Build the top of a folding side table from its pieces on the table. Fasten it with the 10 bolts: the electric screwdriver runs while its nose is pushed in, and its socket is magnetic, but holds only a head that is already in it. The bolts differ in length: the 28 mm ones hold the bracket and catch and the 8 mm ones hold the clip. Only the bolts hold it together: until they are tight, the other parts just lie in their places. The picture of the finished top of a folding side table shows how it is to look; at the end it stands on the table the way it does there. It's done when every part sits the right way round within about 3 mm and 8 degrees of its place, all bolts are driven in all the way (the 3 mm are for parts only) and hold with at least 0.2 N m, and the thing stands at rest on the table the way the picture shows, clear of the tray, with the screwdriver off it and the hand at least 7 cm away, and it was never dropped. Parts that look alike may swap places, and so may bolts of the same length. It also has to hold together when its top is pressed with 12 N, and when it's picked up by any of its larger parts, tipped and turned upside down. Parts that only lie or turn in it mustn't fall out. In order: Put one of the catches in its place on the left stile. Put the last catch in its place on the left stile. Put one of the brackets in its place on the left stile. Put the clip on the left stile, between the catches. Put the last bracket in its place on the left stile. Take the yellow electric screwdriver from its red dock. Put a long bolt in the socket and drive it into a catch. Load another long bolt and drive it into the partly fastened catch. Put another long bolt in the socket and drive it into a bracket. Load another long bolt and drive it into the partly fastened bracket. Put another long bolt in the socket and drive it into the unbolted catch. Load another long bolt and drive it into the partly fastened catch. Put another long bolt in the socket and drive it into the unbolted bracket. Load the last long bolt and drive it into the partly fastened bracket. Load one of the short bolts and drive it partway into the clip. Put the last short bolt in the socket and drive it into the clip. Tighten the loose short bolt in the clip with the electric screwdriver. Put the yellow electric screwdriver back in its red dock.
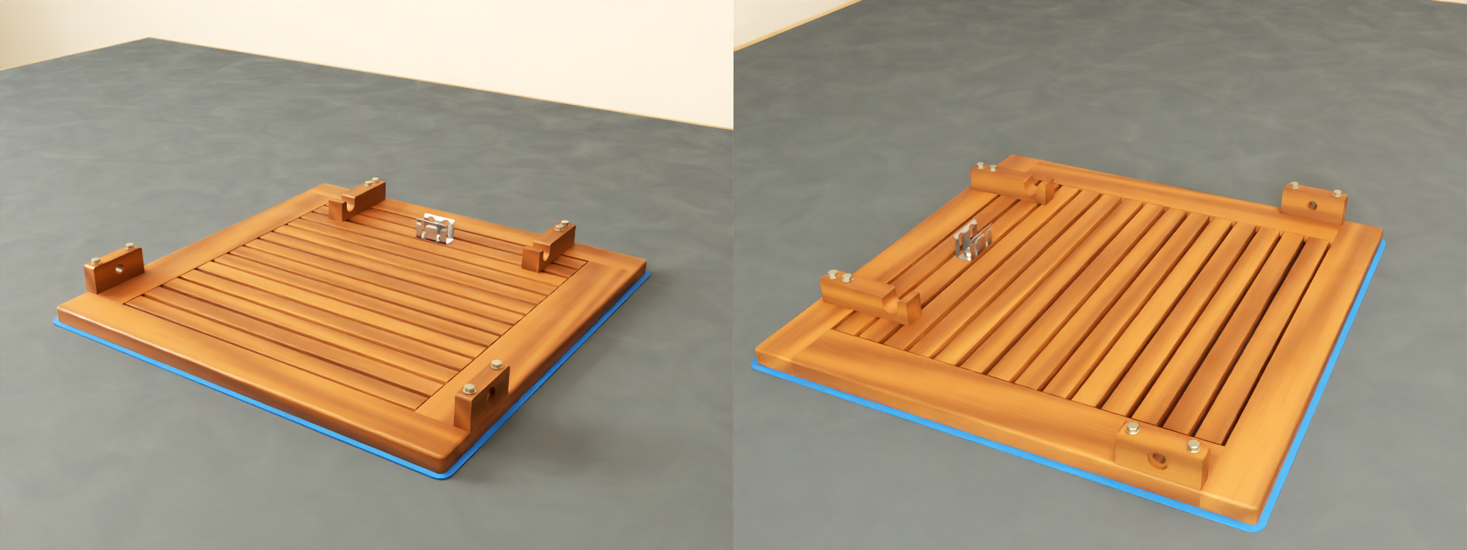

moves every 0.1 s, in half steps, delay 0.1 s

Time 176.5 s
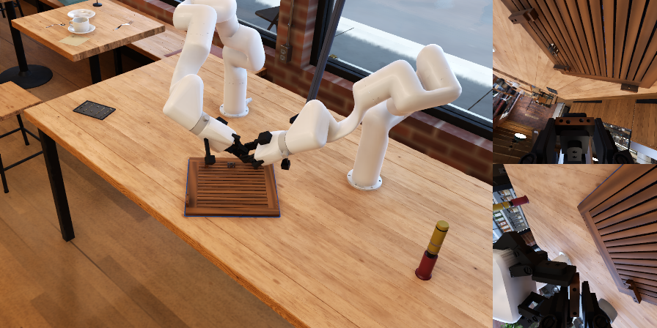C537 R509738581582558497449574544011e480657677 L512737579430557543472535410044e640651573

hold
hold
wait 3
L500500500500500500517
hold
hold
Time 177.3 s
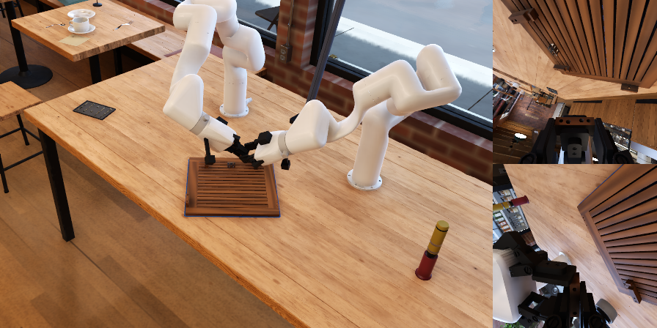C537 R509738581581558497449574544009e480657677 L512737579430557544472535410044e640651573

hold
hold
hold
R494496499 L505498497
R486490500498500501500 L512490493
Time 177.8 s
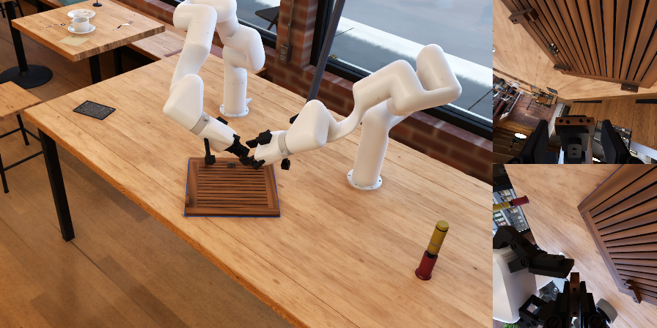C537 R509738581581558496449574545009e480657677 L512737579430557544472535410061e640651573

R486490497495498508500 L527478483
R501500490493494519500 L545466470502498496500
R530514484491488531500 L564464456510490489496
R552530477486484542500 L577468453518480480500
R569542474485478552500 L586474449527470472500
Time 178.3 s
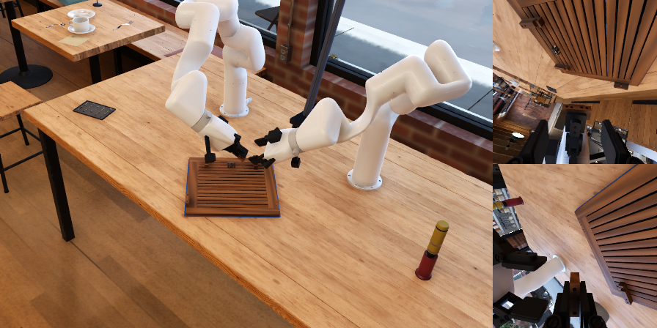C537 R509738579574567497439569539009e482656678 L521731573431558543476537410061e649651582

R578552470485474559500 L588474445535460465500
R580554467484472562500 L593476445537456461500
R578556466485470563500 L595474444536454459500e520502577
R575556470488470561500 L592474443537452461500
R569554471493472556500e579538460 L592474443535448462500
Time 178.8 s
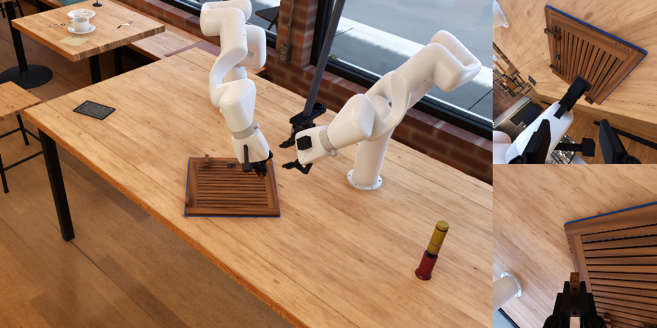C537 R527751571535594500407535514009e496657672 L544725560436567536521561424057e660651604

R556552477495478545500 L591476446535446462500
R540552485498484532500 L589476447532446464500
R521554489498490520500 L591478446532446464500
R510552496 L589480447531446467500
R503544498499498503500 L592482443529442468500
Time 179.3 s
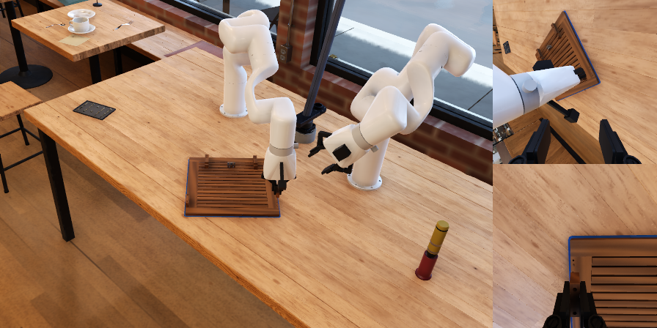C537 R539765566501600500400501496009e511667663 L567719546443577528569564465057e657650618

R501534502 L591484441528440469500
R503520501 L593484440526438470500
L592488443524440471500
L594490442524438474500e468486489
L598490442524436474500
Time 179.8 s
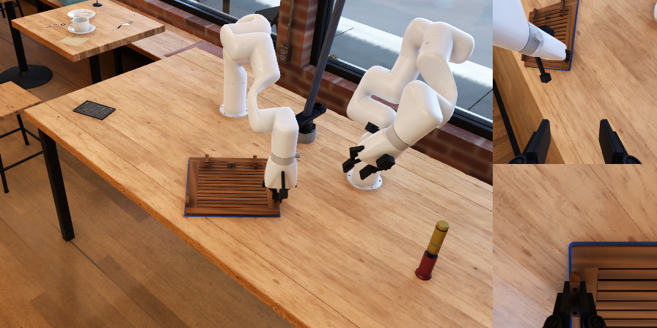C537 R540772566500600500400500495009e512670661 L591715532451585520587544522057e648647622

L600492441520434476500
R500500500 L598496442519434477500
L598500442518434480500
L596502443518434480500
L596502443516432481500
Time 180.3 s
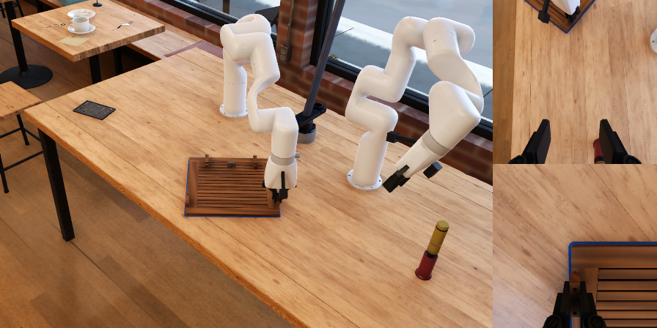C537 R540772566500600500400500495009e512670661 L616713517461591510564519574057e639643616

L592500443513432483500
L590498444509434485500
L582500449509440488500
L568510458507452489500
L553528467505462492500
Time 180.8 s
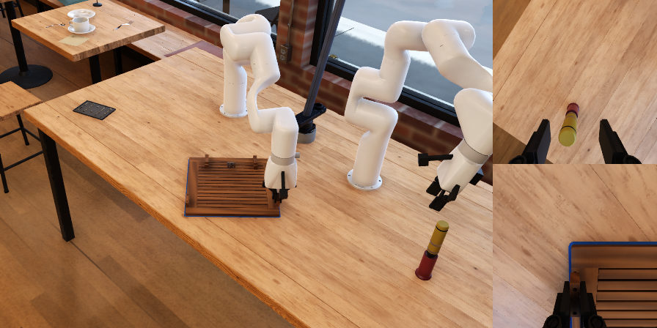C537 R540772566500600500400500495009e512670661 L639713503470596501513503599057e631641604

L528538480502478496500
L512538493501490497500
L501524497
L497512499
hold
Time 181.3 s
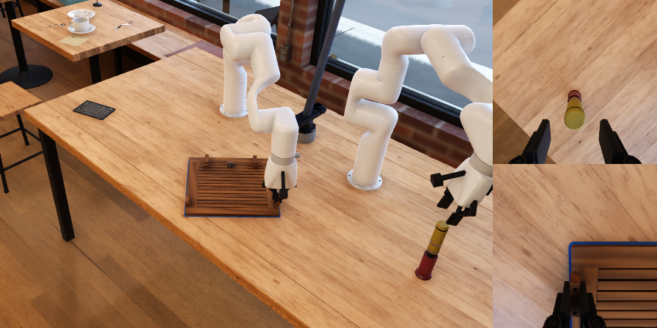C537 R540772566500600500400500495009e512670661 L647721498474597498493500600057e628642598

hold
hold
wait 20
R500504500
R501510502
R501514502
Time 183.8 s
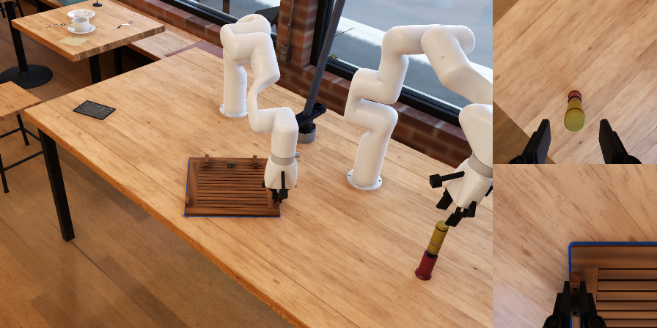C537 R540772566500600500400500495009e512670661 L646721498474597498494500600057e628641598

R500510500
R499506498
R499504498
R498504501
hold
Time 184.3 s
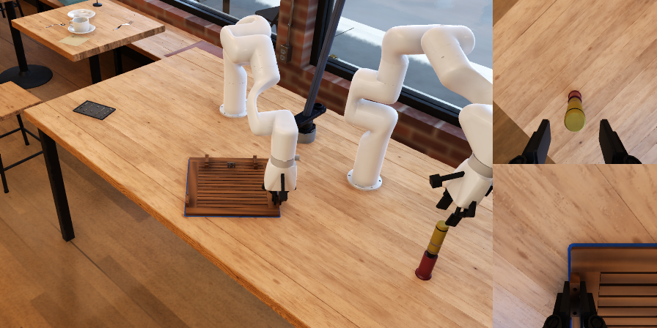C537 R540775566500600500400500495009e512671660 L646721498474597498494500600057e628641598

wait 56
R500502500500500500517
hold
hold
hold
hold
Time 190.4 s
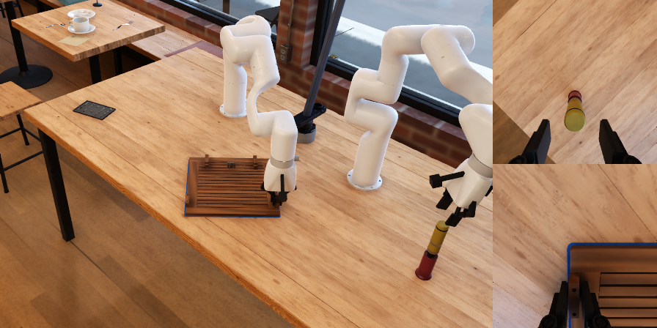C537 R540775567500600500400500495020e512671660 L646721498474597498494500600057e628641598

hold
R502496499
R502486499
R500470500500502500500
R493444507500506500500
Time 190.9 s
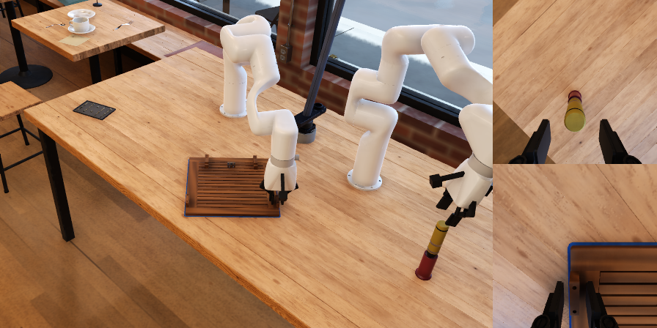C537 R540774567500600500400500495026e512671660 L646721498474597498494500600057e628641598

R478434518500514500494
R452448537500528500500
R426470555500540500500
R413488565500548500500
R411490569500550500500
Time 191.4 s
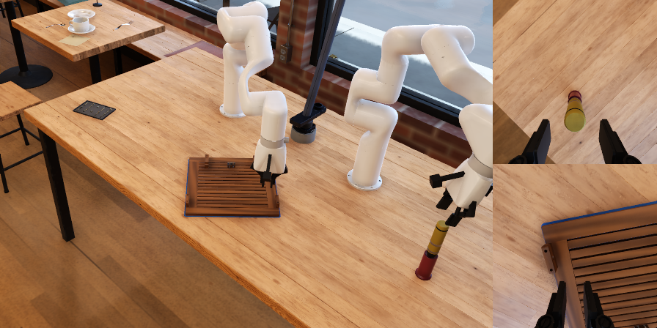C537 R529762575500600499402500518020e508660670 L646721498474597498494500600057e628641598

R411494569500550500500
R406496572500552500500
R408496571500552500500
R412494571500552500500
R414492570500552500500
